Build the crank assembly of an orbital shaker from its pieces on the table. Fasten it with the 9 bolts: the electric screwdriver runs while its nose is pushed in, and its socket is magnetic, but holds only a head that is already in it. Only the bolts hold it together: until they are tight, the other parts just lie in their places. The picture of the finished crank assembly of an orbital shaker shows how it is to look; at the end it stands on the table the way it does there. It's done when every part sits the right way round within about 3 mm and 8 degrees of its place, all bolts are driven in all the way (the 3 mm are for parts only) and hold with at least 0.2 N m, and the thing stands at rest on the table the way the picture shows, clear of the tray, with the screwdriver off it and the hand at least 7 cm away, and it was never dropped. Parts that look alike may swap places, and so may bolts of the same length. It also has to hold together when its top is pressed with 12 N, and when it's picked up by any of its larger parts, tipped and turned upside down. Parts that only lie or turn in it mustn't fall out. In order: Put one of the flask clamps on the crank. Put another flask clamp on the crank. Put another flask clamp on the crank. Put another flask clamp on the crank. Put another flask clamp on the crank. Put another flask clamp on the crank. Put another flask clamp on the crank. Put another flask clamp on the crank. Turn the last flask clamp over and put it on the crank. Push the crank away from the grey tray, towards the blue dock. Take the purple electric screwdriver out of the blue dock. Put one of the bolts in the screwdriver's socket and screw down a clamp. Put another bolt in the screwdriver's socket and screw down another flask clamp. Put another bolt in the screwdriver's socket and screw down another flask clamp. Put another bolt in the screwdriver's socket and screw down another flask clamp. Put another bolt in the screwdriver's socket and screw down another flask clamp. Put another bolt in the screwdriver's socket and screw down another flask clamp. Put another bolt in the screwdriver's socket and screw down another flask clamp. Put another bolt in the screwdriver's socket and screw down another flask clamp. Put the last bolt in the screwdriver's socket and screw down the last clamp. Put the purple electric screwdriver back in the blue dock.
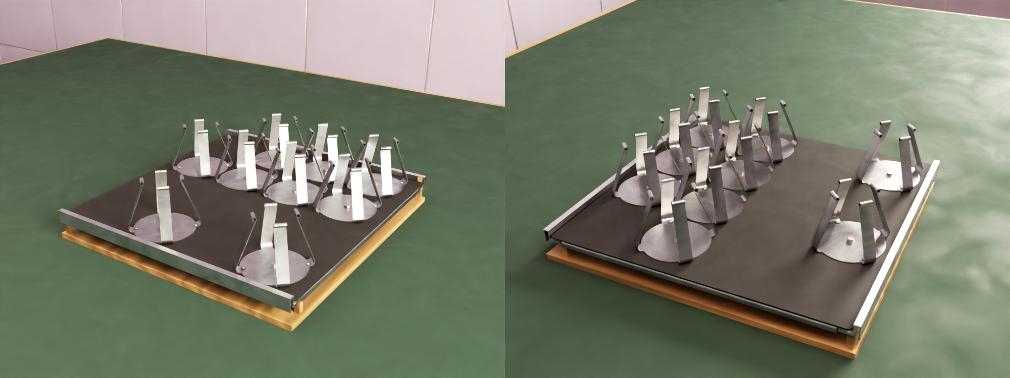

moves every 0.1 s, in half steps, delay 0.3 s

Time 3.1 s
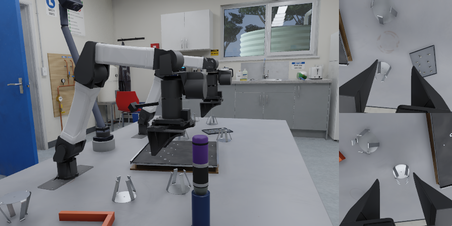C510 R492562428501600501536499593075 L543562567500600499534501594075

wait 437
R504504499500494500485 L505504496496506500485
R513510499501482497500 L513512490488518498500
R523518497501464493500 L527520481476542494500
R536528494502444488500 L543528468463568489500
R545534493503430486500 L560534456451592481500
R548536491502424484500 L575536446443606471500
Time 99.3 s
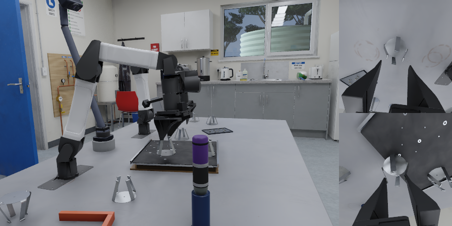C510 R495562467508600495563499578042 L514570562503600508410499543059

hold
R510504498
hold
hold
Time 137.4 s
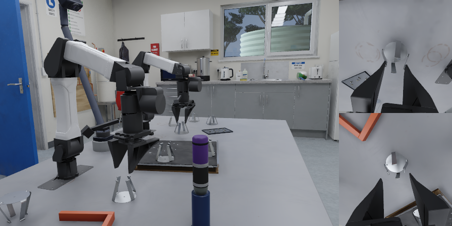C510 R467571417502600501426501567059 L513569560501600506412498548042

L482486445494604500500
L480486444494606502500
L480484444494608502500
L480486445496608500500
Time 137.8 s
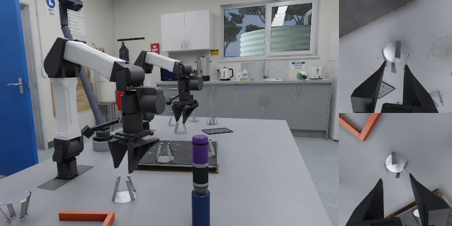C510 R467571417502600501426501567059 L512567552503600503436500577042

L479488448496608500500
L479490448497606499500
L481492447497606499500
L485494446496606495500
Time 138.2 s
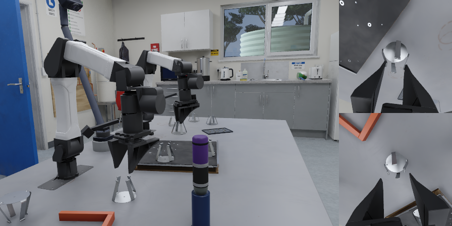C510 R467571417502600501426501567059 L510564543505600498480503598042

L485494446497604493500
L485496446497604493500
L485500446496604495500
L486508450496594495500
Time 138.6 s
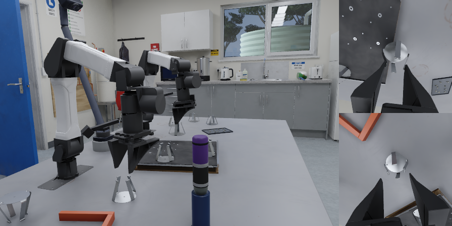C510 R467571417502600501426501567059 L507563533505600494529504596042

L490514454496580495500
L495518465496558495500
L498520479
L502516488497520499500
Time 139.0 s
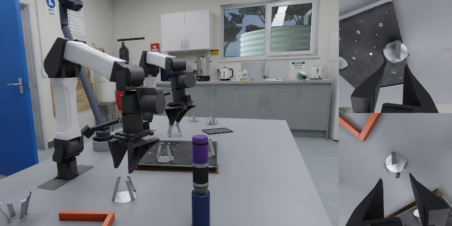C510 R467571417502600501426501567059 L505563525504599490569504572042

L502512495
hold
hold
hold
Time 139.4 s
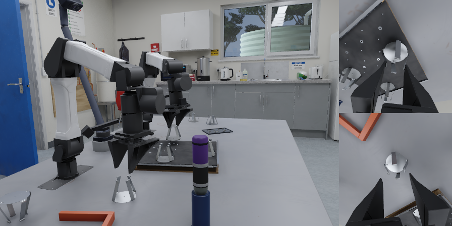C510 R467571417502600501426501567059 L503565521503599489584503554042

L499504496498502501500
hold
hold
L501502497
hold
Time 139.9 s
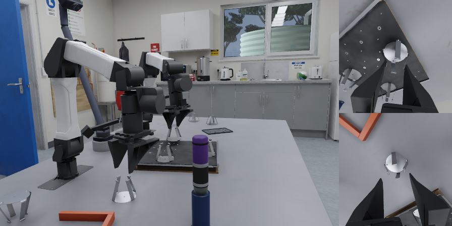C510 R467571417502600501426501567059 L504566521503599488585503553042

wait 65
L500504496
L502512495
L501516493
L501518493
L503514492
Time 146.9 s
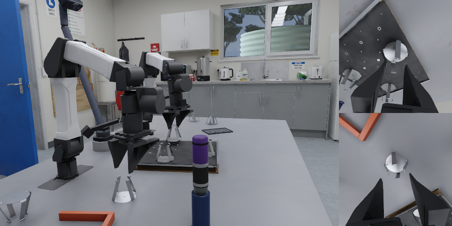C510 R467571417502600501426501567059 L504566521503599488585504553042

hold
L502506495
hold
hold
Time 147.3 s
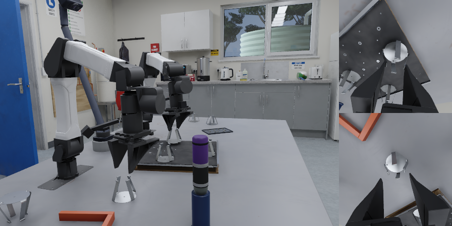C510 R467571417502600501426501567059 L504568521503599488585504553042

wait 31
L499506498
hold
hold
L501504497
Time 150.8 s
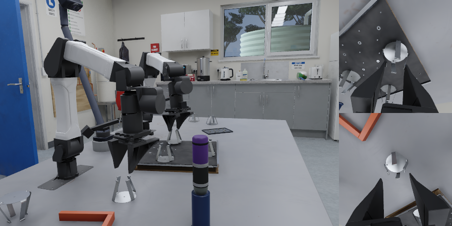C510 R467571417502600501426501567059 L504568521503599488585504553042

hold
L501502497
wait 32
L499504496
L499508496
L499510496
hold
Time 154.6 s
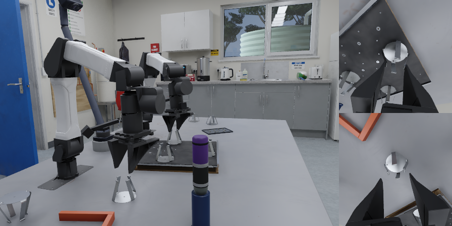C510 R467571417502600501426501567059 L504569521503599488585504553042

hold
hold
hold
hold
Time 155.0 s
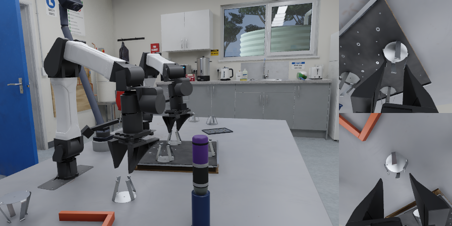C510 R467571417502600501426501567059 L503570521503599488585504553042

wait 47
R503502501500498500500 L501502497498502501514
R501506497
R500514496498498501500
R500526496498500501500 L499498498
R500534496499500503500 L500494500500502500500
R500538494 L501482502502500499500
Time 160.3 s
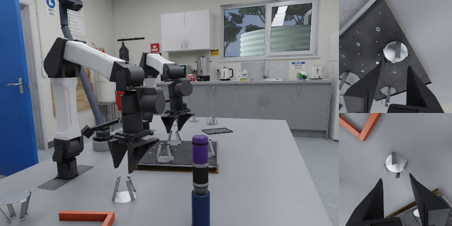C510 R467571417502600501426501567059 L504570521503599488585504553056

R501536493 L507470506502498499503
R501528493496500500500 L522462511
R505518491496500500477 L539462521501496502500
L569472537501494504500
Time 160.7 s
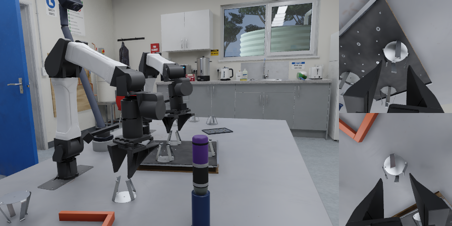C510 R466575417500600502426499567059 L504570520503599488585504552056

L594486551501492504500
L611498561501492504500
R502500495 L620504568499492503500
R500488496497500499492 L621506576499494503500
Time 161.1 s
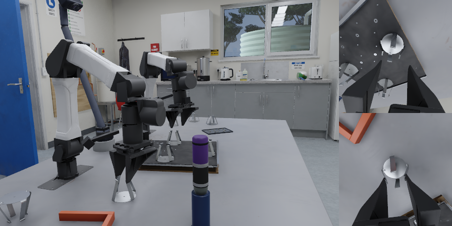C510 R466578417500600501426499567043 L510564521505599486583504556059

R499476496 L617506582497494503500
R499460496 L609506588496496501500
R496450500 L602504593496496501500
R492454501 L595504602496496501500
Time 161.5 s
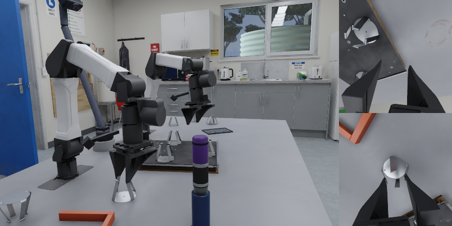C510 R466578417500600501426499567042 L528564531506599486578504563059

R488462503 L591504610496496500500
L586508618496496500500
L580510625496496500500
L575510627496496500500
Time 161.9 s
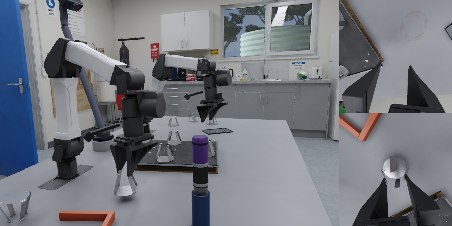C510 R467572416503600500426502567042 L546564545507599485573505568059

L569510630495498498500
L559508631495498498500
L551508633497498497500
L543510634497496497500
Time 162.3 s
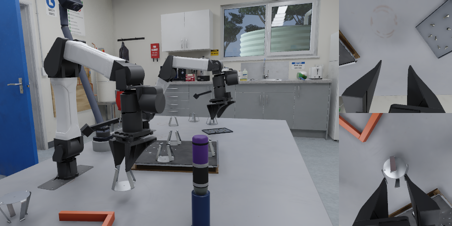C510 R466570417501600501426500567042 L560565564510598484568505573059

L535512637497496497500
L530512639497496497500
L522512642496496495500
L517510644496496495500
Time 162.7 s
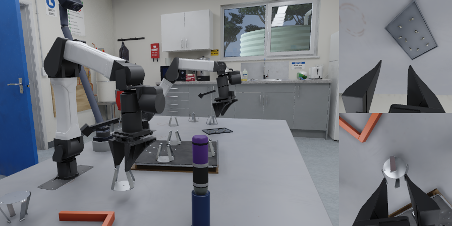C510 R466570417500600501426500567042 L569566585513598483563505577059

L508510643498498494500
L501510637498498494500
L491512629499498496500
L485512612499498496500
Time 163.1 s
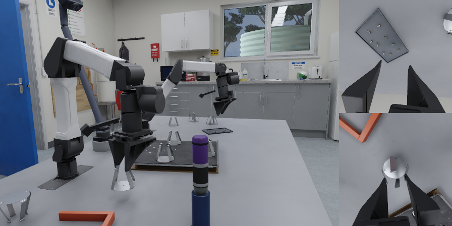C510 R466570417500600501426500567042 L574568608517597483558504582059

L482512595497500497500
L481510577
L483510561495504498500
L485508549495504498500
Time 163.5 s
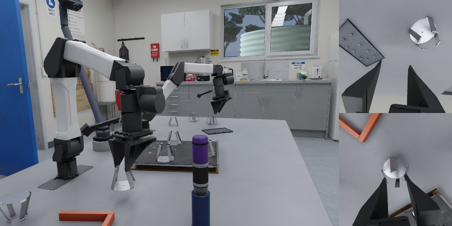C510 R466570417500600501426500567042 L573569630521597485553502584059

L486508540496502500500
L489504532497502499500
L494504522
L496502510
